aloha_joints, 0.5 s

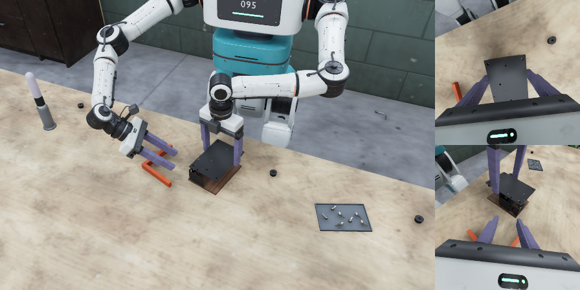R joints 64 40 -81 61 -51 74 -98, 504 -148 60, -18 74 -64, 97 23 0, 52. L joints 76 11 -88 85 -103 89 -125, 447 2 73, -2 1 -100, 32 95 0, 107. Torso joints 358. Base. Camera 1271 244 918, -70 -22 -68, -29 96 -1
[1.321, 0.199, -1.535, 1.488, -1.803, 1.550, -2.181, 0.84, 1.119, 0.698, -1.413, 1.063, -0.896, 1.286, -1.711, 0.40, 0.358, 0.000, 0.000, 0.000]

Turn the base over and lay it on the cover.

[1.299, 0.188, -1.557, 1.470, -1.831, 1.521, -2.180, 0.76, 1.119, 0.699, -1.413, 1.064, -0.896, 1.286, -1.710, 0.40, 0.358, 0.000, 0.000, 0.000]
